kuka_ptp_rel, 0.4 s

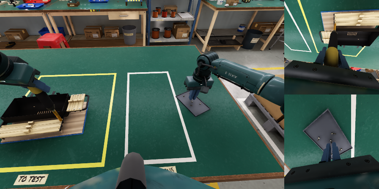R joints 68 38 -77 68 -106 82 -154, 568 -280 30, 3 1 -100, -4 100 1, 7. L joints 77 75 -67 122 77 -79 36, 456 308 222, 43 -8 -90, 18 98 0, 35. Torso joints 352. Base. Camera 110 -5 522, 70 -4 -71, -6 -100 0

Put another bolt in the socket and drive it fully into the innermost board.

R: PTP_REL {A1 -0.70, A2 -0.30, A3 -0.01, A4 -0.58, A5 -0.46, A6 -0.67, A7 3.69}
R: GRIP(8.3)
L: GRIP(0.1)
